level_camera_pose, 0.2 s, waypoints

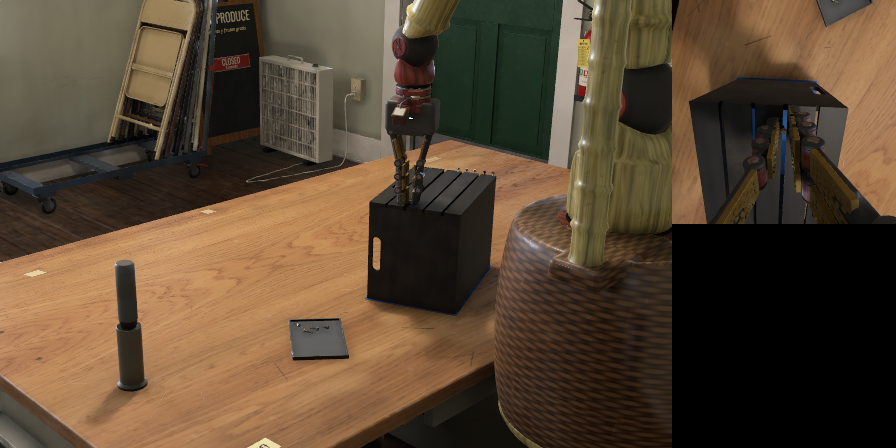R 144 558 1709, 0 100 0, -95 0 31, 11. Base. Camera 778, 0 34 94, 100 -1 0
R536640677500600500405500531011 B500500500

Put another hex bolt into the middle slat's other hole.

R537639679
